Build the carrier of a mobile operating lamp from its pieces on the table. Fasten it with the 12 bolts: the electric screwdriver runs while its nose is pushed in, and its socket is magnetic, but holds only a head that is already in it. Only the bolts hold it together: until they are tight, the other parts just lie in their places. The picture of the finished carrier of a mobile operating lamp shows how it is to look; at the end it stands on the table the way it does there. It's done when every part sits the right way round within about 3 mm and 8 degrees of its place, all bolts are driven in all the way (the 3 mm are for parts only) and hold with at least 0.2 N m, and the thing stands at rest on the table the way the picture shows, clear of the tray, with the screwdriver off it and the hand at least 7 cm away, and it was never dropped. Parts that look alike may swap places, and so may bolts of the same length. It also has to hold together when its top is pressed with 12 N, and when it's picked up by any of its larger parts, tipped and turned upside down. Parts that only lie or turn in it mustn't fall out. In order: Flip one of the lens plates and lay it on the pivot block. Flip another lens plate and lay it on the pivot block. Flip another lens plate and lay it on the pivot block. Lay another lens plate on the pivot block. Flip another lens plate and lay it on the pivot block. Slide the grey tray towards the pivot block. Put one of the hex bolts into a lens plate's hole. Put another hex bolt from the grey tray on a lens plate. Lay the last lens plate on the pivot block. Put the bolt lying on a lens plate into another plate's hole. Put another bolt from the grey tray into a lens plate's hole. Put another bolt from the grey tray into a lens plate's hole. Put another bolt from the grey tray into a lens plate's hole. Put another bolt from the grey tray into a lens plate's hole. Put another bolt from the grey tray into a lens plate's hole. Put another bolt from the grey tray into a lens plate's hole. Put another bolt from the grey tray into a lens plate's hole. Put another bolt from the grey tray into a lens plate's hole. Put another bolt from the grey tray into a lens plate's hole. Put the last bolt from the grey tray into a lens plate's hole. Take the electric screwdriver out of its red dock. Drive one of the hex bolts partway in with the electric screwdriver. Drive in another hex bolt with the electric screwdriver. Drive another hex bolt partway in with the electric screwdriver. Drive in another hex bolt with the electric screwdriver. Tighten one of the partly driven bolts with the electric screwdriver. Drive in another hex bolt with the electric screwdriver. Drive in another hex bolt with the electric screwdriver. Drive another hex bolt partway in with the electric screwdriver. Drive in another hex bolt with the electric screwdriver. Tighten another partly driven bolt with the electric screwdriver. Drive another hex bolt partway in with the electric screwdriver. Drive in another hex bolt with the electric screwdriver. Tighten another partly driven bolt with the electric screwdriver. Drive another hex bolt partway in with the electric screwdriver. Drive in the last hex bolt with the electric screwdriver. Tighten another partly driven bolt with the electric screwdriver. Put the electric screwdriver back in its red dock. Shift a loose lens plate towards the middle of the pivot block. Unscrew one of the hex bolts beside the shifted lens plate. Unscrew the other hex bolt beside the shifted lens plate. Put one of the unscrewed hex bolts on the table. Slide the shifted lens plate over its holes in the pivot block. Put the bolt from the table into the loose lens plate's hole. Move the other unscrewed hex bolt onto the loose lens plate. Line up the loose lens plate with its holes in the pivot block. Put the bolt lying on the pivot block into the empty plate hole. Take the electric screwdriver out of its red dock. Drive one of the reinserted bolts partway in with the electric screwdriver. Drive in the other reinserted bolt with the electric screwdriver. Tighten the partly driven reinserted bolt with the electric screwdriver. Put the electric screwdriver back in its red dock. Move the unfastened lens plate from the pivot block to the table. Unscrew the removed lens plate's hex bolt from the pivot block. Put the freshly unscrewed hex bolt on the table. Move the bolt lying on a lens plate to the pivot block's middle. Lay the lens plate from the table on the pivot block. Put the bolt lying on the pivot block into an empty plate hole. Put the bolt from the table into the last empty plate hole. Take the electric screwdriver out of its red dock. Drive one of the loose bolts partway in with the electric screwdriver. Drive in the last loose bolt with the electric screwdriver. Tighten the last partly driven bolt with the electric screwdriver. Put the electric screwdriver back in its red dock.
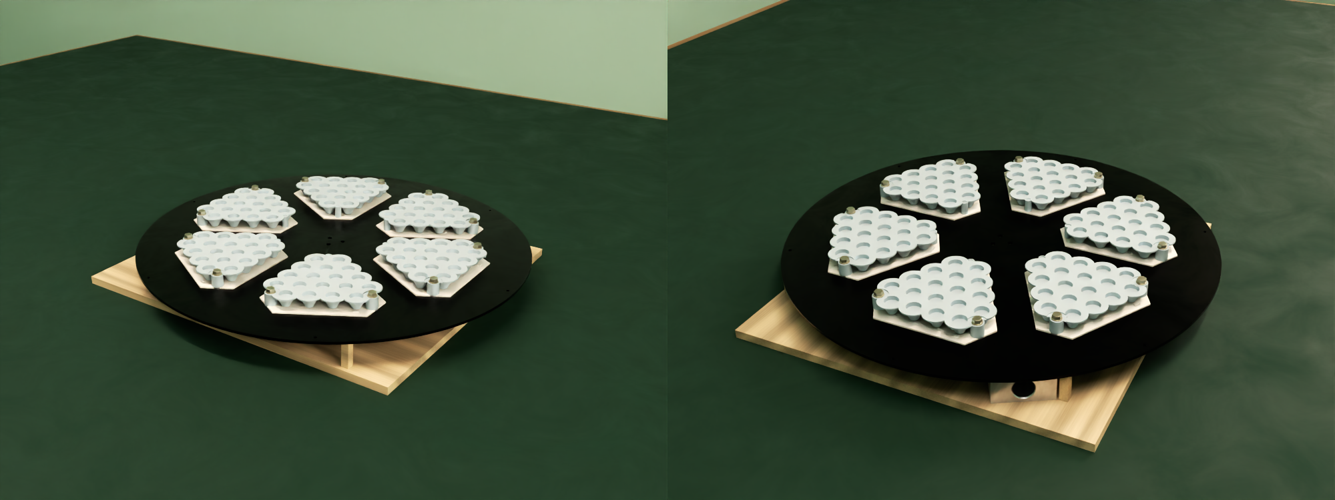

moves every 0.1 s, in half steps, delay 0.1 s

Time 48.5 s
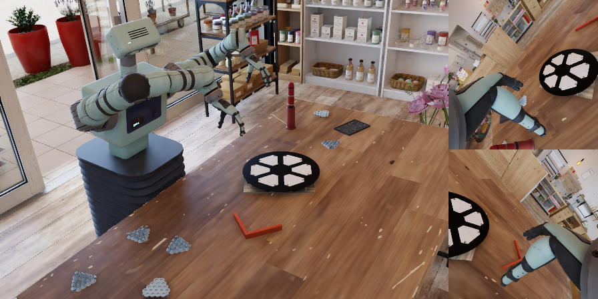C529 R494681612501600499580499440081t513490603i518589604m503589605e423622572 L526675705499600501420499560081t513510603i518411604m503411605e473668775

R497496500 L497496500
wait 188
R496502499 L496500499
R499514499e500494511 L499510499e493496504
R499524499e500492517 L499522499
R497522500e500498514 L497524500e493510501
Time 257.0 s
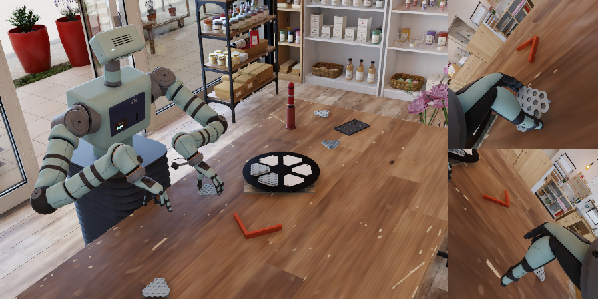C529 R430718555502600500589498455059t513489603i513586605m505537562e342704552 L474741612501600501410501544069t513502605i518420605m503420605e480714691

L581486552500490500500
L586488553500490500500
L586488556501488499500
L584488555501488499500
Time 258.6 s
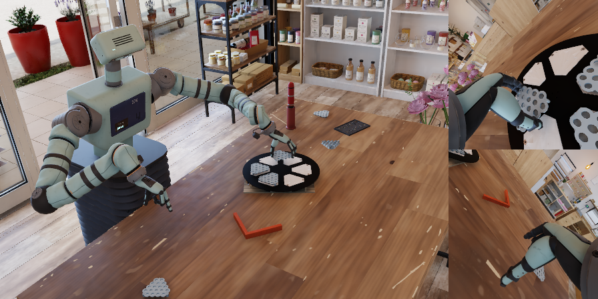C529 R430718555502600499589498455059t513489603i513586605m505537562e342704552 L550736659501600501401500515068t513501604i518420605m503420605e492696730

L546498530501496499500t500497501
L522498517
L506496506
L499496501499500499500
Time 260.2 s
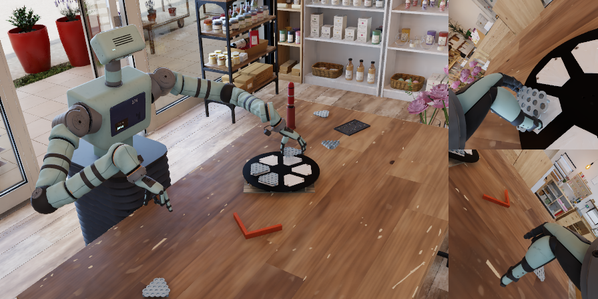C529 R430718555501600499589498455059t513489603i513586605m505537562e342704552 L557737663501600501401501513068t512501604i518420605m503420605e492695730

L496504499503498500500
L496506499t501497500
L496506499
L496508499t501497501
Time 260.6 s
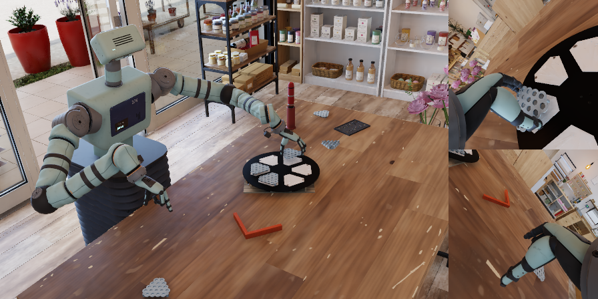C529 R430718555501600499589498455059t513489603i513586605m505537562e342704552 L556739663501600503401501512068t513501604i518420605m503420605e492696729

L497508497503500500500i499503501
L499506499503498500500t500497501
L499506499
L499506501
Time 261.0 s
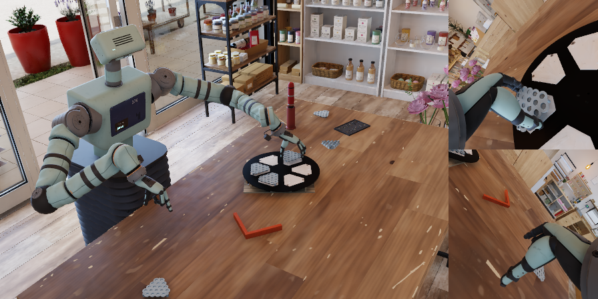C529 R430718555501600499589498455059t513489603i513586605m505537562e342704552 L556741662501600504401500511068t513501605i517420606m503420605e492697728

L500506503i500502500
L499508504t499497500
L497508503
L496506501
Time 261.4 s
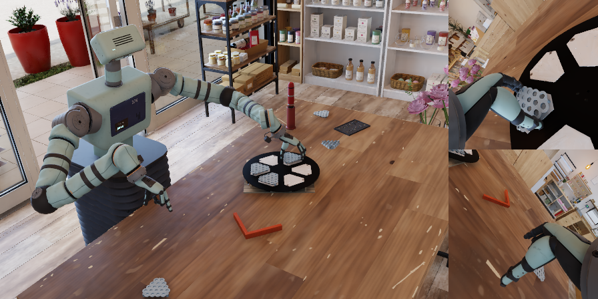C529 R430718555501600499589498455059t513489603i513586605m505537562e342704552 L556743663501600504401500511068t512501604i517420605m503420605e491698728

L497504500
L497504500
L499496501
Lt501497500
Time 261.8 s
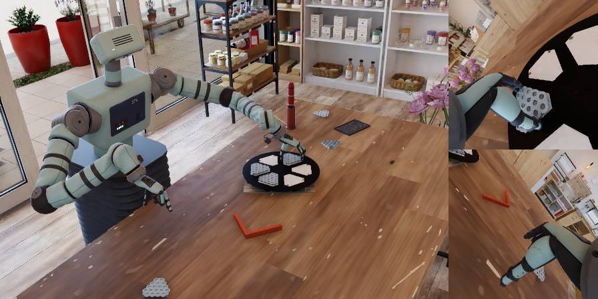C529 R430718555502600499589498455059t513489603i513586605m505537562e342704552 L556744663501600504401500511068t512501604i517420605m503420605e491698728

hold
hold
Lt501497501
hold
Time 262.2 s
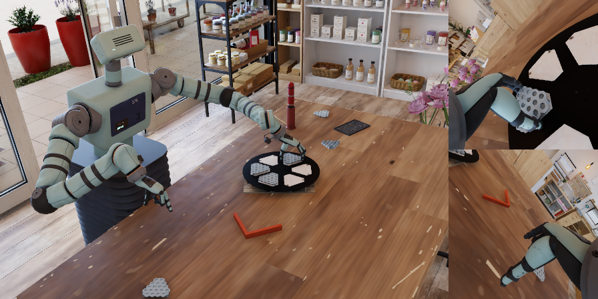C529 R430718555502600499589498455059t513489603i513586605m505537562e342704552 L556744663501600504401500511068t513501604i517420605m503420605e491698728

hold
Lt500498500i500501500
Lt500500499i500501500m500501500
L500496500t500501500i500499500m500499500
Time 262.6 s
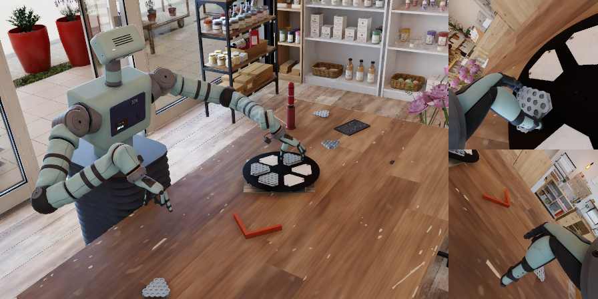C529 R430718555501600499589498455059t513489603i513586605m505537562e342704552 L556744663501600504401500511069t513502604i518420605m503420605e491698728

Lt500502500i500498500m500498500
Lt500502500i500497500m500497500
Lt500503500i500497500m500496500
Lt500507499i500493499m500492500
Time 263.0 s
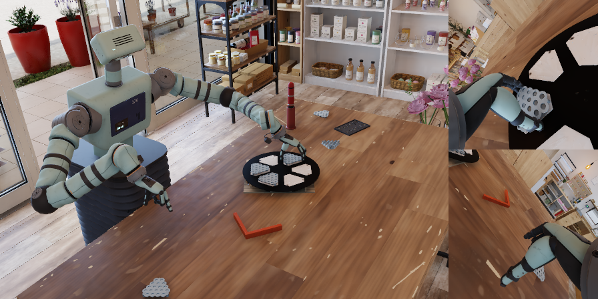C529 R430718555501600499589498455059t513489603i513586605m505537562e342704552 L556744662501600504401500511074t513504604i518417605m503418605e491698727

L497494500t500507499
Lm500495500
L500494500
L501494501
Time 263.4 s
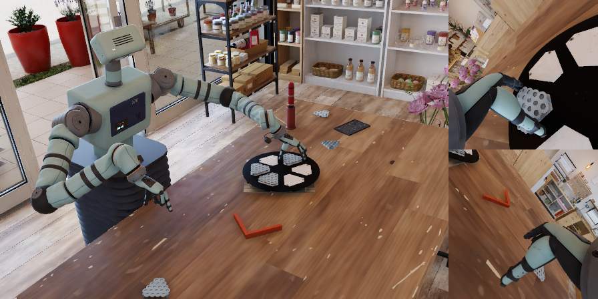C529 R430718555501600499589498455059t513489603i513586605m505537562e342704552 L556743662501600504401500511081t513511603i518411604m503411605e491698727

hold
hold
L499496501
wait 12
L499492501
L499486501
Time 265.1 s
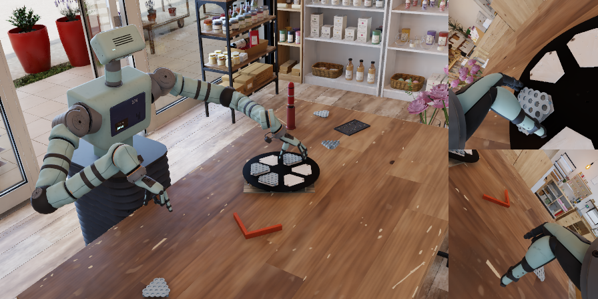C529 R430718555501600499589498455059t513489603i513586605m505537562e342704552 L557743662501600504401500511081t513511603i518411604m503411605e492698727

L496472501
L493454501500502500500
L480444500500510500500
L460444497500518500500
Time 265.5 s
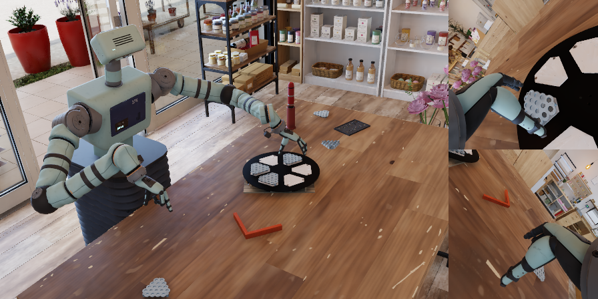C529 R431718555501600499589498455059t513489603i513586605m505537562e342704552 L555735662501600504401501515081t513511603i518411604m503411605e492695730

L442454498499526501500
L425468498500532503500
L414472495500536503500
L411468492499538504500
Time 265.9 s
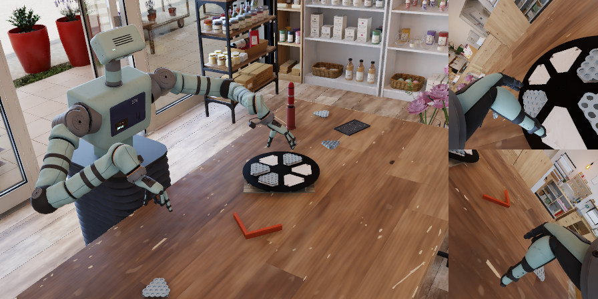C529 R430718555501600499589498455059t513489603i513586605m505537562e342704552 L540727660502600503407501537081t513511603i518411604m503411605e491691739

L411466492499538504500
L410464493500536503500
L411468495500536503500
L417474495499534504500
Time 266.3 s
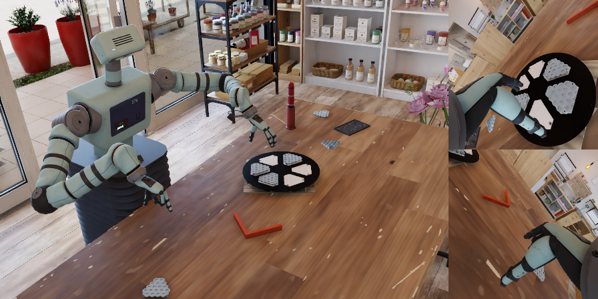C529 R430718555502600499589498455059t513489603i513586605m505537562e342704552 L520720658502600502421500561081t513511603i518411604m503411605e489686746

L436480498499526504500
L458486500500518503500
L477490500500510503500
hold
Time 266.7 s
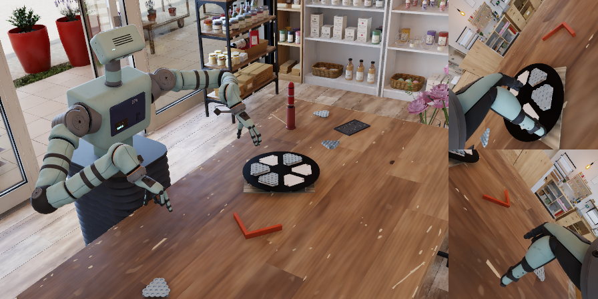C529 R430718555502600499589498455059t513489603i513586605m505537562e342704552 L510717657501600502431499572081t513511603i518411604m503411605e488684749

hold
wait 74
Rm500500501
Ri501503499m499500510
Ri503504499m499509527
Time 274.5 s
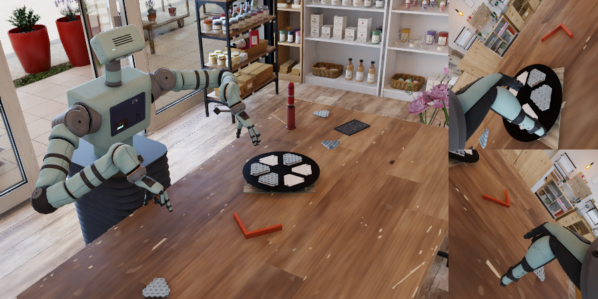C529 R430718555501600499589498455059t513489603i513586605m505536564e342704552 L510717657500600502431499572081t513511603i518411604m503411605e488684749

Ri504504499m498533539
Ri504503499m499550532
Rm499539517
Rm500523503
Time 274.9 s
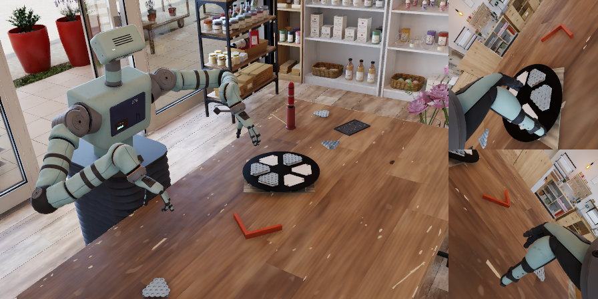C529 R430718555501600499589498455081t513489603i518587605m503579606e342704552 L510717657500600502431499572081t513511603i518411604m503411605e488684749

Rm500511500
hold
hold
R497498497
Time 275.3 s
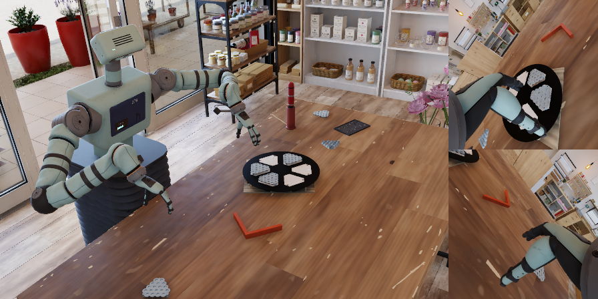C529 R430718555501600499589498455081t513489603i518586605m503589606e342704552 L510717657500600502431499572081t513511603i518411604m503411605e488684749

R497504483500502500500
R499512462
R501520435499504499500
R501526415499506499500
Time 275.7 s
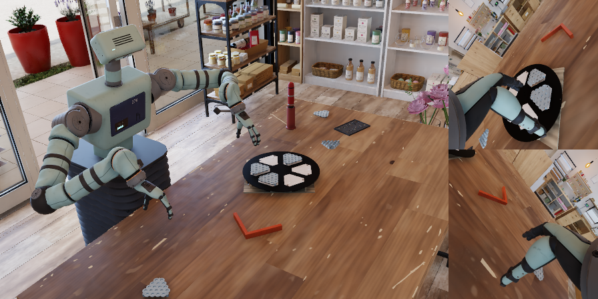C529 R431721546502600499588498453081t513489603i518586605m503589606e341705553 L510717657500600502431499572081t513511603i518411604m503411605e488684749

R498528407499508499500
R495528404499508499500
R493532407499508499500e513516507
R492536412
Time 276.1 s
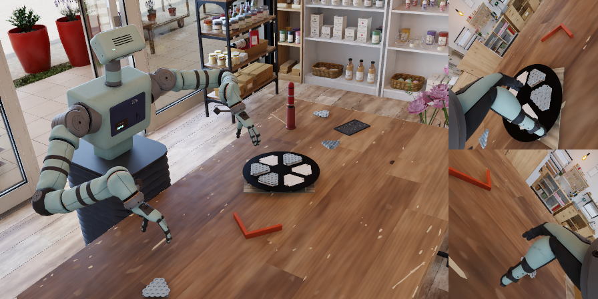C529 R431728525502600500586498448081t513489603i518586605m503589606e342708554 L510717657500600502431499572081t513511603i518411604m503411605e488684749

R498544421496506499500 L499498501
R502550425496506499500
R501554426497504500500
R498546432497504500500
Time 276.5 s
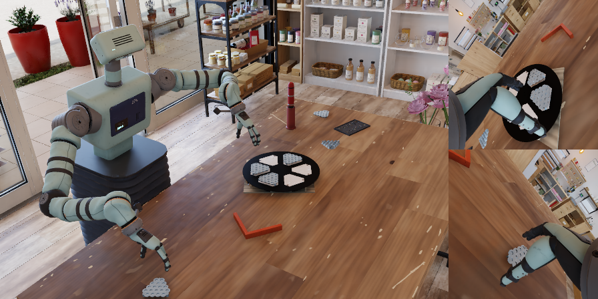C529 R431740507502600499584498446081t513489603i518586605m503589606e348710555 L510717657500600502431499572081t513511603i518411604m503411605e488684749

R498534452
R499518470497502497500
R499506487
hold
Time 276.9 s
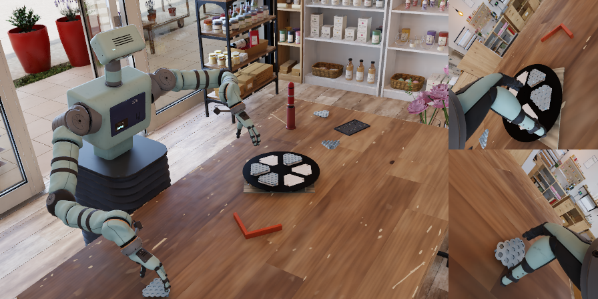C529 R431746499503600498583497444081t513489603i518586605m503589606e352710555 L510717657500600502431499572081t513511603i518411604m503411605e488684749

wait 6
Rt500501500i500501499
R500496500t500508502i500497501m500497500
R500498497t500502501i500502500m500498500
R503500497
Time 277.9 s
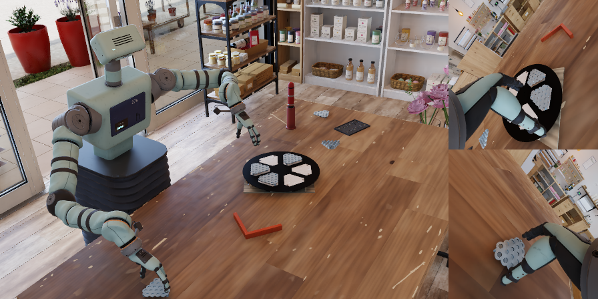C529 R431746499503600498583496444080t513493604i518583606m503588606e353710555 L510717657500600502431499572081t513511603i518411604m503411605e488684749

R504500496500498500500
R504504496
R504506496
R501506499
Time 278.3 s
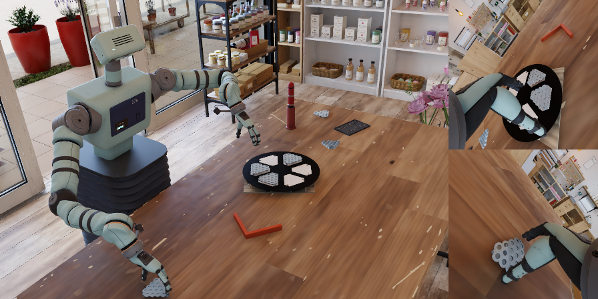C529 R432747498503600498583496445081t513492604i518585606m503588606e355710555 L510717657500600502431499572081t513511603i518411604m503411605e488684749

R501506501
R500506503
R497506503
R496508501
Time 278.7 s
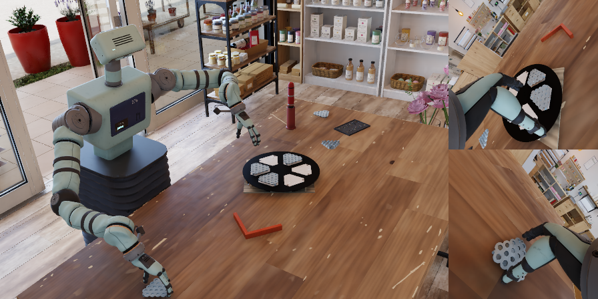C529 R433749498503600498583496445081t513492604i518585606m503588606e355711555 L510717657500600502431499572081t513511603i518411604m503411605e488684749

R497506500
R499506501
R500506503
R497504503
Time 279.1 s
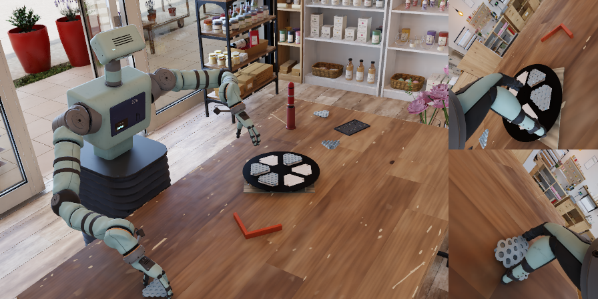C529 R432751498503600498583496445081t513492604i518585606m503588606e356711556 L510717657500600502431499572081t513511603i518411604m503411605e488684749

R499496501
Rm500499500
hold
hold
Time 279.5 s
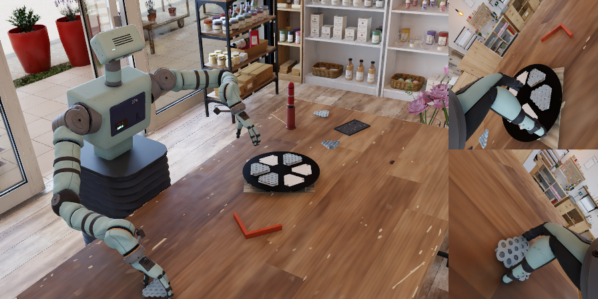C529 R432751498503600498583496445081t513491604i518585606m503587605e356711556 L510717657500600502431499572081t513511603i518411604m503411605e488684749

R497496503
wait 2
Rt500506501i500499500m500496500
R499498501t500511501i500493500m500491500
R499500501t500513501i500491500m500488500
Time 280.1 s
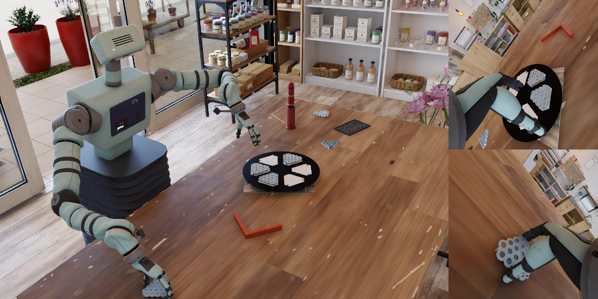C529 R432751498503600498583496445078t513494604i518583606m503585605e355711556 L510717657500600502431499572081t513511603i518411604m503411605e488684749

Rt500507500i500495499m500488500
Rt500499500i500507499
Rt500504501i500501500m500501500
Rt500507501i500498500m500501500
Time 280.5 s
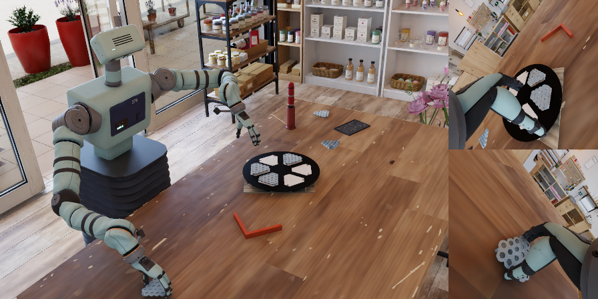C529 R432751498503600498583496445072t513496604i518583606m503577605e356711556 L510717657500600502431499572081t513511603i518411604m503411605e488684749

Rt500509501
Rt500508501
Rm500498500
Ri499498501
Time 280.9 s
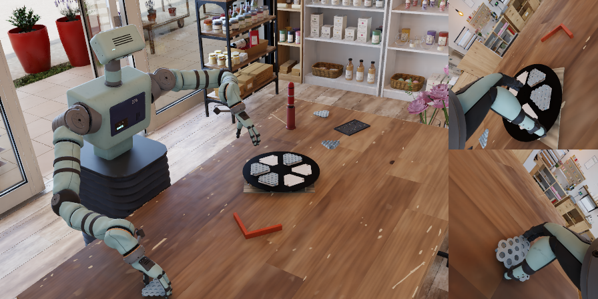C529 R432751498503600498583497445070t513497604i518580605m503579605e356711556 L510717657500600502431499572081t513511603i518411604m503411605e488684749

hold
Ri499497500
Ri500497500
hold
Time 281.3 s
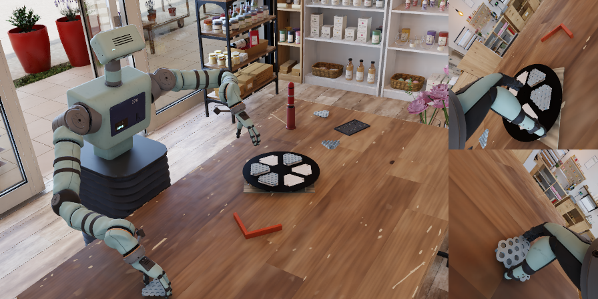C529 R432751498503600498583497445069t512497604i518580606m503578605e356711556 L510717657500600502431499572081t513511603i518411604m503411605e488684749

R497500500i500499500
Rt500506501
Rm501499500
R497498500t500505500
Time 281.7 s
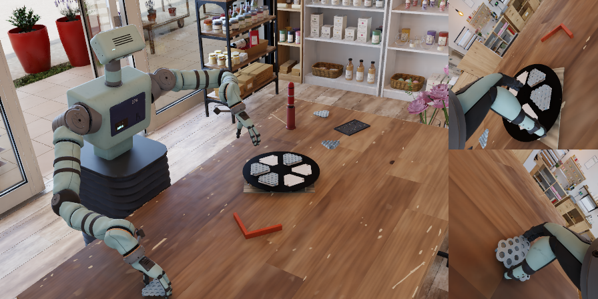C529 R432751498503600498583497445069t513497605i518580605m503578605e356711556 L510717657500600502431499572081t513511603i518411604m503411605e488684749

R497492500
R499484501
R500474503
R503462506t500503501
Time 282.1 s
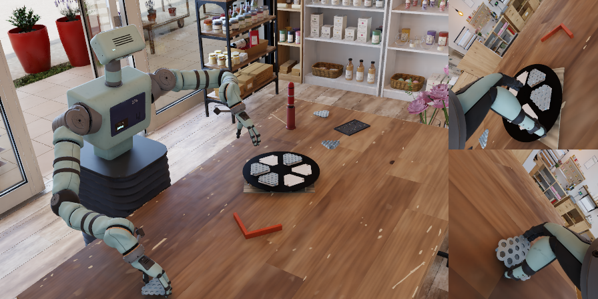C529 R432749498503600498583496445068t513499604i518581605m504578605e355710555 L510717657500600502431499572081t513511603i518411604m503411605e488684749

R511458514500498500500
R524462530500494500500
R536470548500490500500
R547480566500488500500
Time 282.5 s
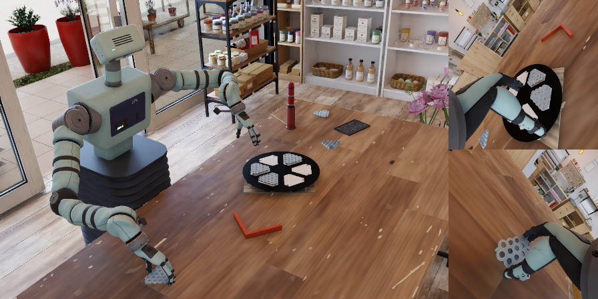C529 R437741504503600498586496449068t513499605i518581605m504578605e356709555 L510717657500600502431499572081t513511603i518411604m503411605e488684749

R554486576501488499500
R557488578501486499500
R554488578500486500500
R553490580500486500500
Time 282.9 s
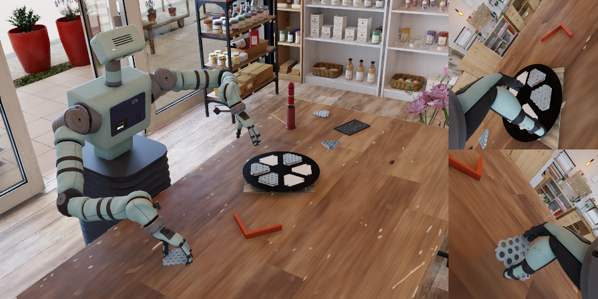C529 R450739521503600498590496457068t513499605i518581605m504578605e361711557 L510717657500600502431499572081t513511603i518411604m503411605e488684749

R556488580501486499500
R557488578501486499500
R559490577500486500500
R559490577500486500500
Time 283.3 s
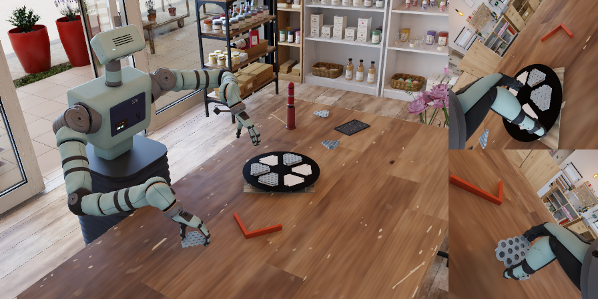C529 R463737538503600498594496467068t513499605i518581605m504578605e370713560 L510717657500600502431499572081t513511603i518411604m503411605e488684749

R559490577501486499500
R557488576501486499500t499503500
R554490576500488500500
R552492576500490500500
